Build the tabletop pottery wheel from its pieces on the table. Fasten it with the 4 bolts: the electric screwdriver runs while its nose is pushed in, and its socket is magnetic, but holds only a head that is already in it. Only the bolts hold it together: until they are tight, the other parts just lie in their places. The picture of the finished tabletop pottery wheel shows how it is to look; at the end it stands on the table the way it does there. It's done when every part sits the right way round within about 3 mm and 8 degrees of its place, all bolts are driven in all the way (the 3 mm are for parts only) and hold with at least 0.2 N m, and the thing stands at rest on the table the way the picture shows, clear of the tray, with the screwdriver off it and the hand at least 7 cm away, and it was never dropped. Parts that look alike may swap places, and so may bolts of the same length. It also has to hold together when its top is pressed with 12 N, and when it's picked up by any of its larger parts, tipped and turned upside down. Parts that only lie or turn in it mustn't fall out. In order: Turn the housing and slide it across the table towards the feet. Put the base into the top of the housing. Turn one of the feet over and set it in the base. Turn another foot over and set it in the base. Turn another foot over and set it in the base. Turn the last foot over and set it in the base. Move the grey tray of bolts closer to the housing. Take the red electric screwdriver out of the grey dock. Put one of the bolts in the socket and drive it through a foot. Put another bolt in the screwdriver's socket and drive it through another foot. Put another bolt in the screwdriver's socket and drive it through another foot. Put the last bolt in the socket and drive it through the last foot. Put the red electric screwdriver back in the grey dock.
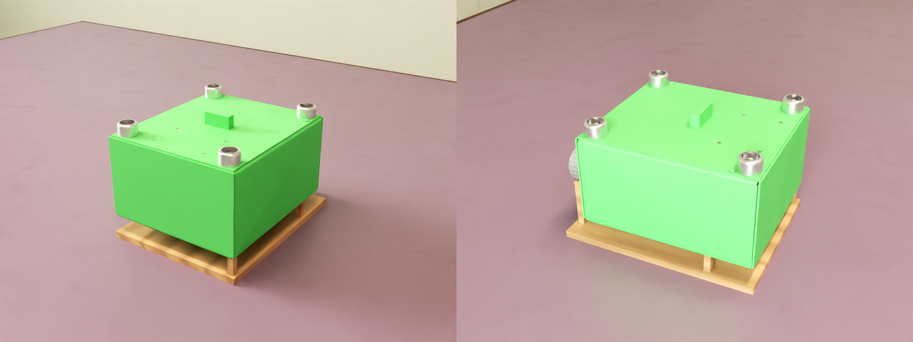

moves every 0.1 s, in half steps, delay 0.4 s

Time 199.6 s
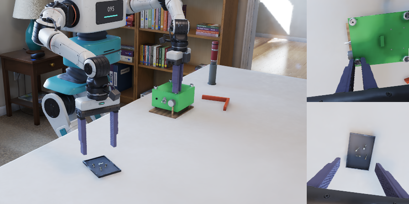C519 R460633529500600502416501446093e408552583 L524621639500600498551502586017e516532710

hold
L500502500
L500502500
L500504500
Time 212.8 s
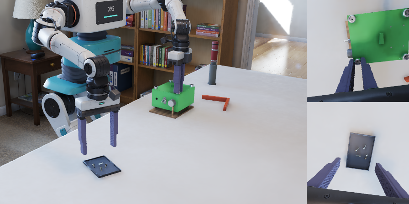C519 R460633530500600502416501446093e408552583 L525621638500600497551502586017e516533710

R500514500 L499488499500500500526
R497524500 L503480506500504500500
R496532501 L508472517500512500500
R497536500 L516468534500522500500
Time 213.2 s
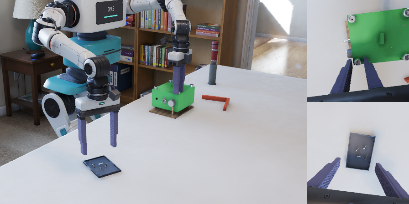C519 R460633529500600502416501446093e408552583 L525621639500600497551502586030e516533710

R499534499 L523468550500532500500
R499528499 L528470567500540500500
R500522500 L532474580501548501500
R501514501 L538476586501552501500
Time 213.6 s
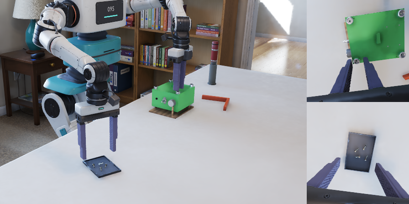C519 R460638530500600503416501446093e409554583 L526617640500600497555502584037e517530712

R500508500 L540476586501552501500
L540474586501550501500
L542474587501550501500
L540474586500552500500e514490584
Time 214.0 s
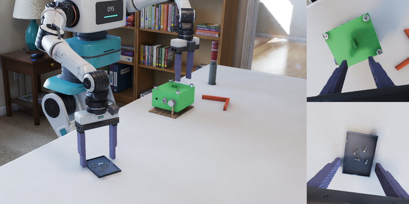C519 R459644529500600503416501446093e411558584 L532611655500600497577502563056e525523727

L538478586500552500500
L536478584503552500500
L538476586503552500500
L538474586501552501500
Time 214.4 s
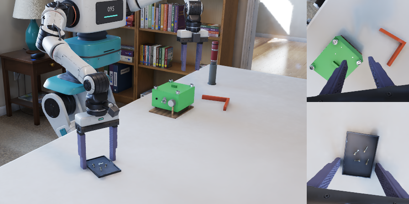C519 R459645529500600503416501446093e411558584 L543604677498600497597502524056e532519751

L538474583501552501500e495502571
L540474583503552500500
L539474584503552500500
L538476583500552500500
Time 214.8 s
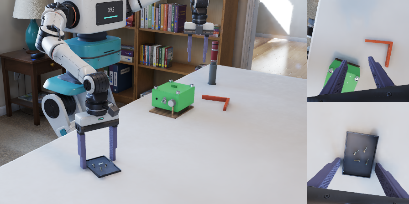C519 R459645529500600502416501446093e411558584 L551600695498600498599502488056e533519765

L536478582500552500500
L535478583501552499500
L538476586503552500500e483506549
L537478589503552500500
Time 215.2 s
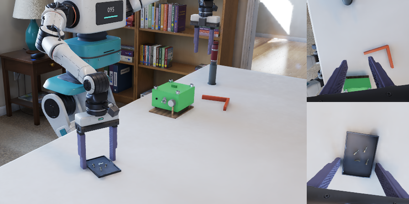C519 R459645529500600503416501446093e411558584 L562593716497600499584502446056e531522785

L536478587501552499500
L536482587501552499500
L536488584503552500500
L536494576503548500500
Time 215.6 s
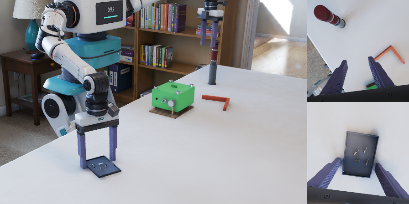C519 R459645529500600502416501446093e411558584 L571588735497600501556502417056e528524797

L534496564500540500500
L523498547500530500500
R500500500500500500460 L513502529501520499500
R500500500500500500460 L507502513501510499500
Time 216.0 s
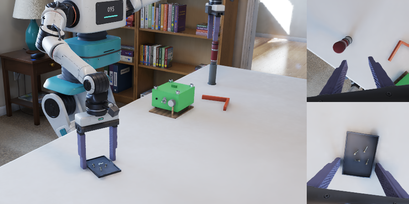C519 R459645529500600502416501446093e411558584 L578584751498600502524502403056e525527803

R500500500500500500460
L501500501
hold
R500500500500500500490
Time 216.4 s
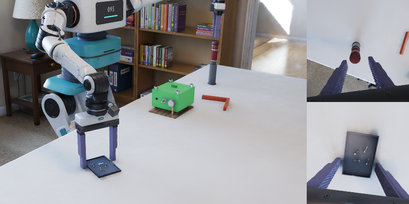C519 R459645529500600502416501446093e411558584 L584584762499600502499502400056e524530806

R500500500500500500490
R500500500500500500490
hold
hold
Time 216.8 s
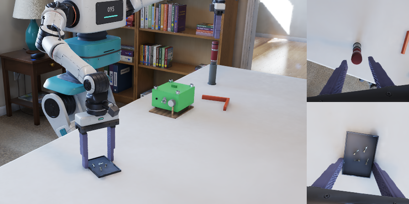C519 R459645529500600502416501446078e411558584 L585584763499600502499502400056e524530806

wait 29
R500498500
R500492503
R501484510
R504478521500498500500 L499500501
R512476536499496499500
R517472550499496499500
R520480564499494499500
R521490577500492497500
